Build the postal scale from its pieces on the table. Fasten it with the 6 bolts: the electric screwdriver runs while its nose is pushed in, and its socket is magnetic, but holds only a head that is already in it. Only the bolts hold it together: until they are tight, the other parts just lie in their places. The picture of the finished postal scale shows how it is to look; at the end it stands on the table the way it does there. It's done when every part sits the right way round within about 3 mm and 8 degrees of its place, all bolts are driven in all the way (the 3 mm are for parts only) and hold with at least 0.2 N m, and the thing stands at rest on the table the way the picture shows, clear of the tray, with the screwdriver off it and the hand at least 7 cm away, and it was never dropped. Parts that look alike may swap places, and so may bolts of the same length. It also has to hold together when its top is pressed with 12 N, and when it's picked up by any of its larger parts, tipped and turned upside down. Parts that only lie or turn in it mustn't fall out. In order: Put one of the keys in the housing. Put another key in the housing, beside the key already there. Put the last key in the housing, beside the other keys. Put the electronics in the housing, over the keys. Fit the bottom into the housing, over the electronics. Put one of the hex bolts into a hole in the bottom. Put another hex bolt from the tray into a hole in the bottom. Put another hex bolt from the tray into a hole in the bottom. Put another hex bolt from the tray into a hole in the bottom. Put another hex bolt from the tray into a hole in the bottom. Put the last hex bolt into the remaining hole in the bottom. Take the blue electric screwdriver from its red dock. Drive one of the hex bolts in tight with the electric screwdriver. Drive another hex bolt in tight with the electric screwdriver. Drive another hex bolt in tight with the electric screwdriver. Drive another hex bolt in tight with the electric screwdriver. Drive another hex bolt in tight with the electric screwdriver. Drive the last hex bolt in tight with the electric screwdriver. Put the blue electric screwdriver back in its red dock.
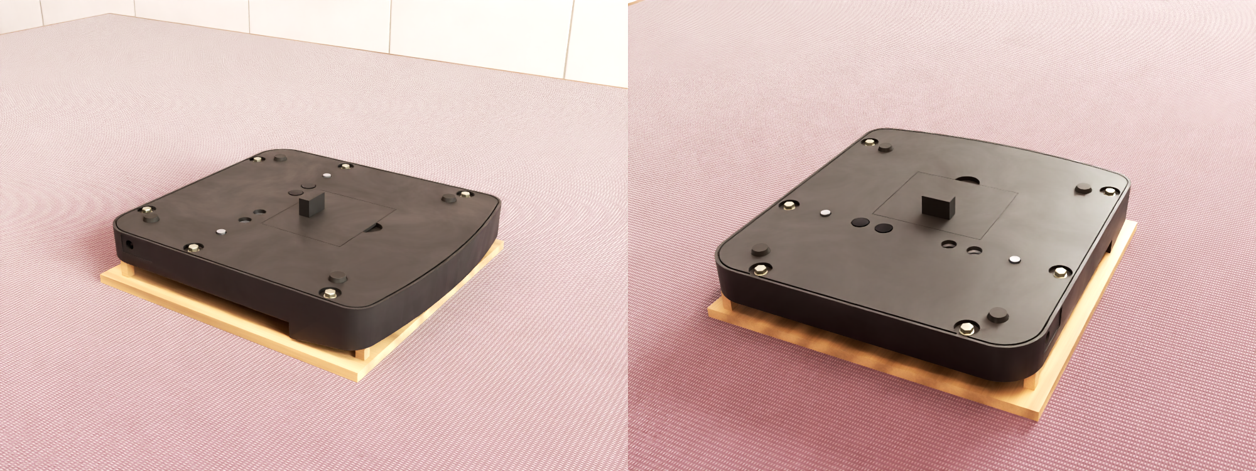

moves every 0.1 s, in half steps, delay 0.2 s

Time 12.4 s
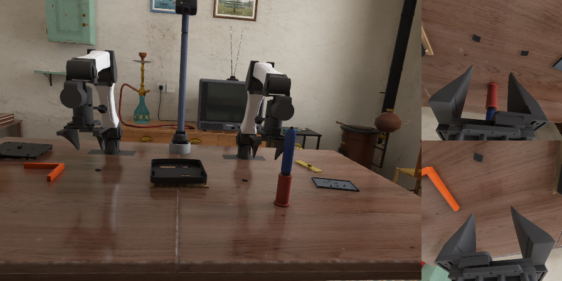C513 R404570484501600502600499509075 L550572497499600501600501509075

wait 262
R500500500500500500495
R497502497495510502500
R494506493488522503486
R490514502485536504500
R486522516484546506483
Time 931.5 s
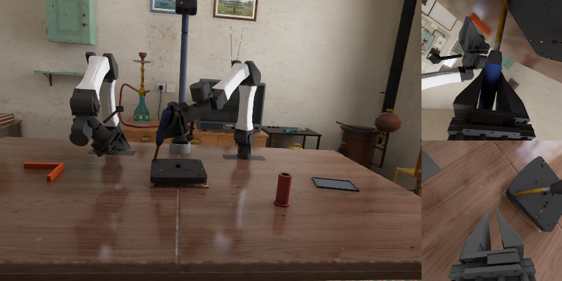C513 R426577520553575541583463459018 L456561503416538461554546429030

L507414484479496504500
L519422497477494498500
L532426507475492493500
L548422515470488489500
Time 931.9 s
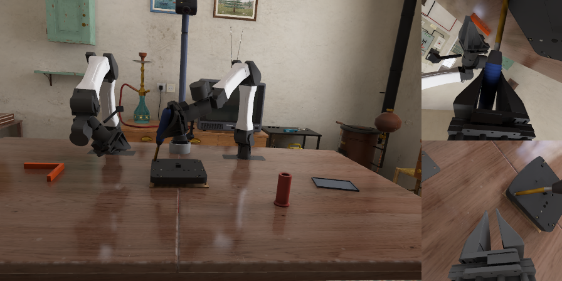C513 R426577520553575541583463459018 L457560503417540460555545430030

L567418521464482486500
L588424533460480482500
L604440542459478480500
L613456546460478478500
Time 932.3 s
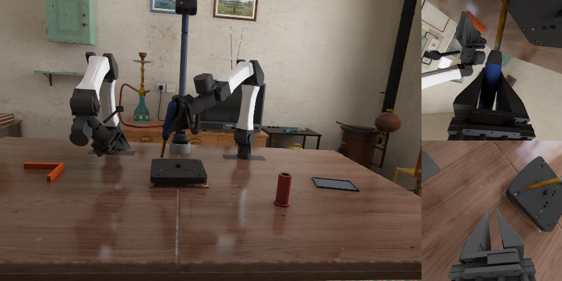C513 R426577520553575541583463459018 L464553505423541452562534429030

L611470545462478477500
L599482539465480480500
L578486530467484485500
L557484519468488493500
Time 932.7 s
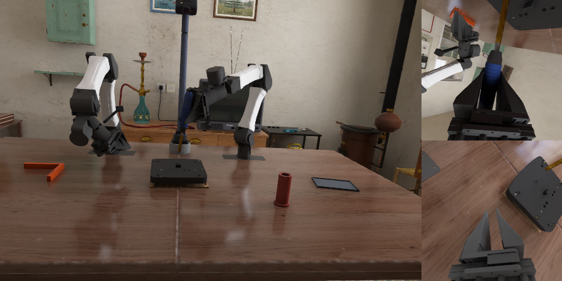C513 R426577520553575541583463459018 L480549514432541439571517432030

L538482508472490499500
L521478498
L509476495481496505500
L501474492482498505500
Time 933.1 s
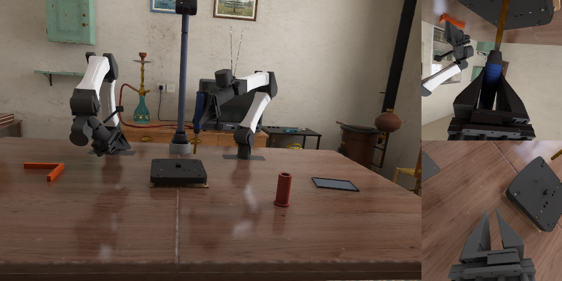C513 R426577520553575541583463459018 L490552518439540432576506435030

L497470492
hold
hold
hold
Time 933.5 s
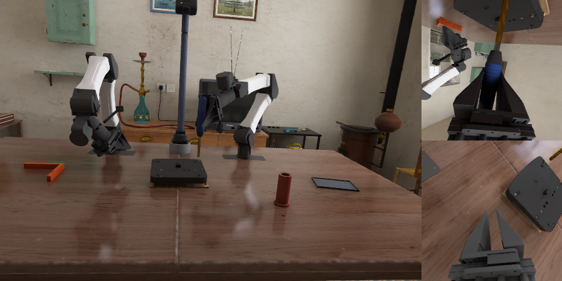C513 R426577520553575541583463459018 L492554519440541431577504436030

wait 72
L490456487
hold
hold
hold
hold
hold
L492460488485500509500
L495466487486498507500
L495472487487498505500
L494476489488498503500
L493480490488498501500
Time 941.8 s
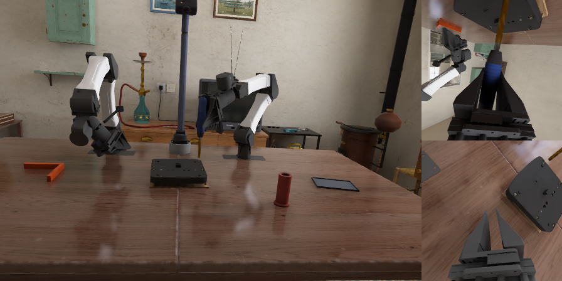C513 R426577520553575540583463459018 L492554519441541431577503436030

L492486494
L488488497491500500500
L488488497
L486478492490502507500
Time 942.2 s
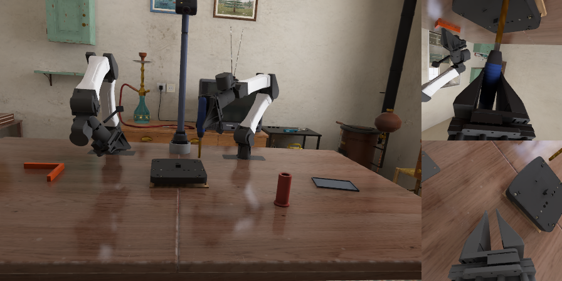C513 R426577520553575540583463459018 L492555519442542430577502437030

L484466486488500512500
L486460483486500516500
L487462481
L488464482486500516500
L489466480488500517500
L490466478
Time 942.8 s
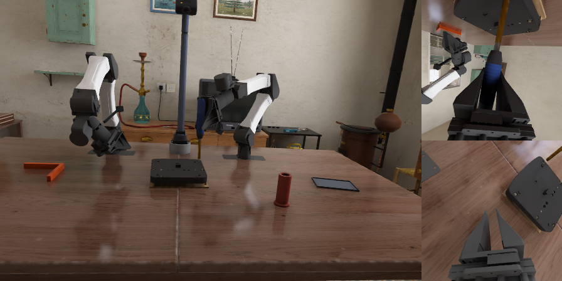C513 R426577520553575540583463459018 L491556520442543431577502436030

L490466478
L487464479
L487466481486500516500
L488466482
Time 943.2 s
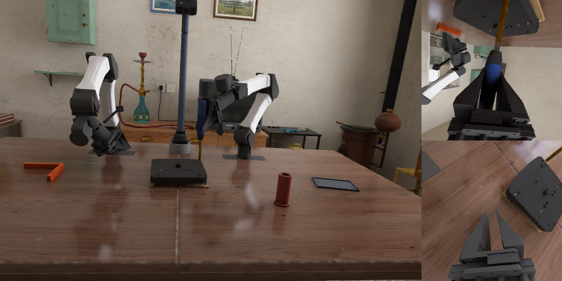C513 R426577520553575540583463459018 L492557519442543431577503437030

hold
L488462482487500514500
L487462485488500512500
L488468488490500509500
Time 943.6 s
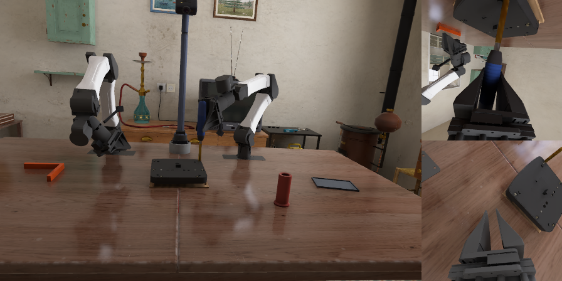C513 R426577520553575540583463459018 L492558519442543431577503437030

L491476490492498508500
L492476488493498506500
L497472483491496505500
L495470482
